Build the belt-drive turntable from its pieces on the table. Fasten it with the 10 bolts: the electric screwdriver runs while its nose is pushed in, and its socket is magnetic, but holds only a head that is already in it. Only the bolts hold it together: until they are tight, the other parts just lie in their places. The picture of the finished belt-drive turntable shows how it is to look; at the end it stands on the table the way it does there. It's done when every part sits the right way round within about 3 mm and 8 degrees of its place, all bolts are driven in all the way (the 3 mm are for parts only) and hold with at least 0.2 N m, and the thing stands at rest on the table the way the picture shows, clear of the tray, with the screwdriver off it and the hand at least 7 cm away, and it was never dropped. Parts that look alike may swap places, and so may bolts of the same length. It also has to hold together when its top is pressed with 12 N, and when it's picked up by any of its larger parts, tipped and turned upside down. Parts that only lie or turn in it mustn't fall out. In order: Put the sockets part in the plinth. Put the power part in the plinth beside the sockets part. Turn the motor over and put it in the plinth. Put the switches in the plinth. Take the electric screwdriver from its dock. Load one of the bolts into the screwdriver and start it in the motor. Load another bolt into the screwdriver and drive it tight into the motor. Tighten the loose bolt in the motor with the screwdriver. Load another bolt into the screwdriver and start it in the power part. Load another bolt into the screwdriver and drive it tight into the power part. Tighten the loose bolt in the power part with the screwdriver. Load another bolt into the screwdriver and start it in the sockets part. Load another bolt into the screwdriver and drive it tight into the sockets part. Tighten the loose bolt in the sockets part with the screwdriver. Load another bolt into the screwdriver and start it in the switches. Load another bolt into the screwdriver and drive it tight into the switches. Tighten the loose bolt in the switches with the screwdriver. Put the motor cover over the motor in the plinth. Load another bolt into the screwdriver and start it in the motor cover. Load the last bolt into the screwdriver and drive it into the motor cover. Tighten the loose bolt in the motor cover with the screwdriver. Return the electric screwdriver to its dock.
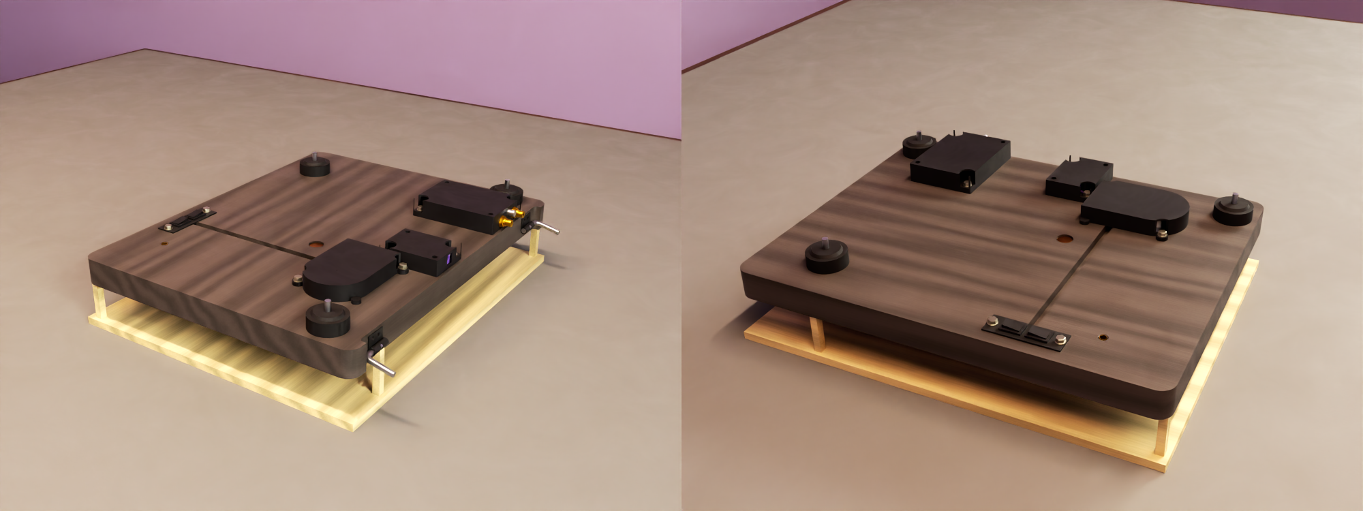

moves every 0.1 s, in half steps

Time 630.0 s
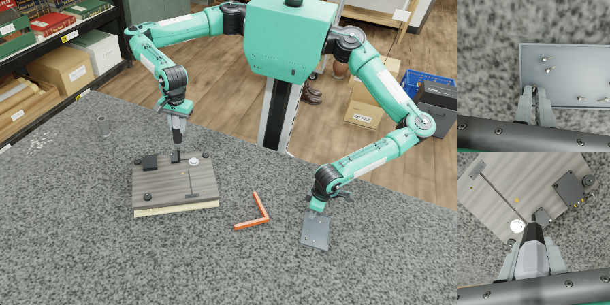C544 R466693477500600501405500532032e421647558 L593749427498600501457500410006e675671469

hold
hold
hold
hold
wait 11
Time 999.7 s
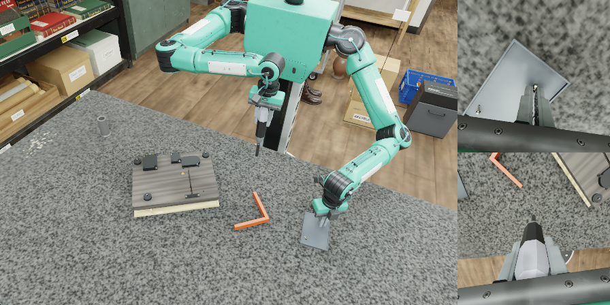C544 R541678473500600500405500532032e459638514 L602749418500600498598500519002e670694483

hold
hold
hold
R495496505
R493496506 L500490502
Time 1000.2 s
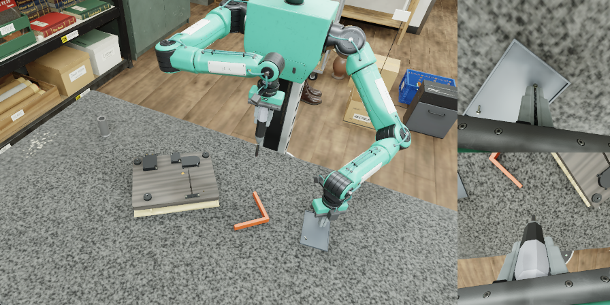C544 R541678474500600500405500532032e459638514 L602749418500600498598500519001e669694483

R493496504 L500476502
L497456507500498502500
L487436517504494507500
R499496504 L469432534510486518500
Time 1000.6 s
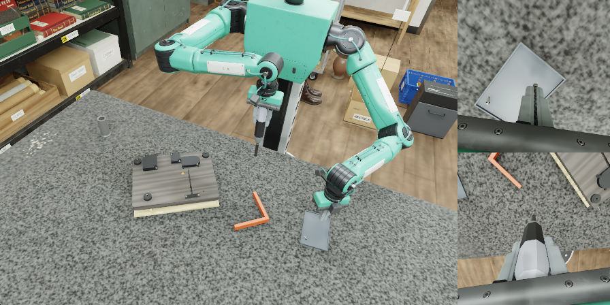C544 R540678474500600500405500532032e458639514 L600739420497600500597503522001e671693482

L440454559520472534500
L418478580530462549500
L407486589537460553500
L407486589543460552500
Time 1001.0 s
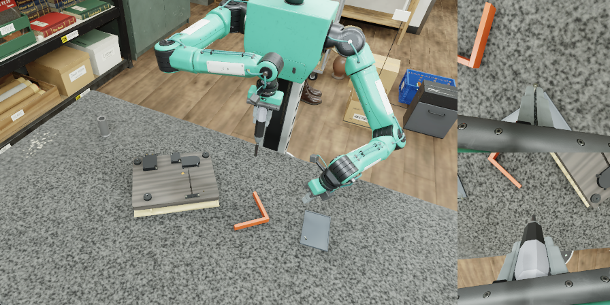C544 R540678474500600500405500532032e458639515 L583734436462591515583526550001e670700489

L407486587546462549500
L409484586550464548500
L409480586553468545500
L409478588557472544500
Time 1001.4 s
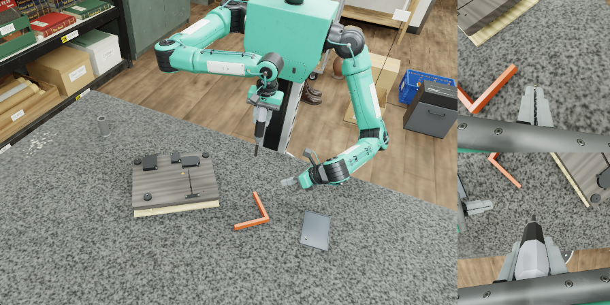C544 R540678474500600500405500532032e458639515 L566731451433568529560527575001e664713503

L412478590559476542500
L419482584556480539500
L430484573551486534500
L443484556541490526500
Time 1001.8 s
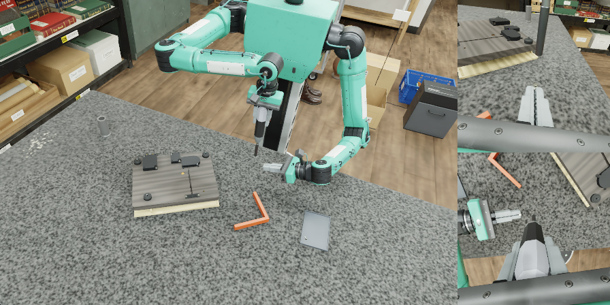C544 R540678474500600500405500532032e458639514 L548727470412529539542505591001e654725519

L455486539524494515500
L466490524510498508500
L477492516503500503500
L484494510
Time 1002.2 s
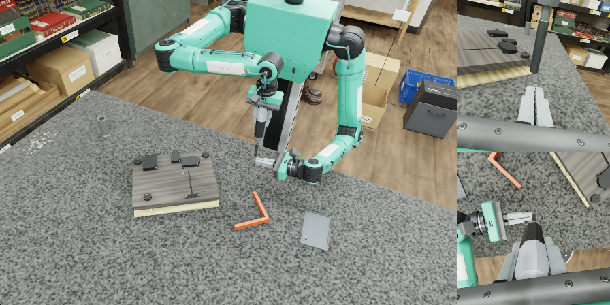C544 R540678474500600500405500532032e458639514 L541725474410521539540500592001e649728524

L491494506
L495496505
L497498505
hold
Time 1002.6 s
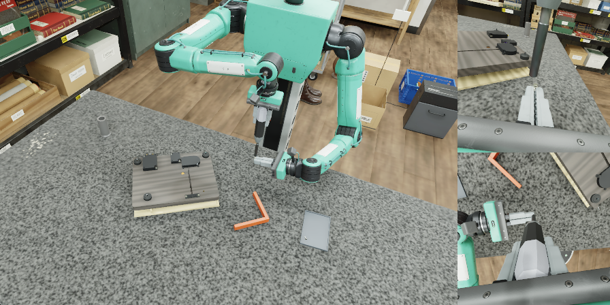C544 R540678474500600500405500532032e458639514 L540725474410521539540500592001e648728524

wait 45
L500496502
L500490498
L498484492
L496484493
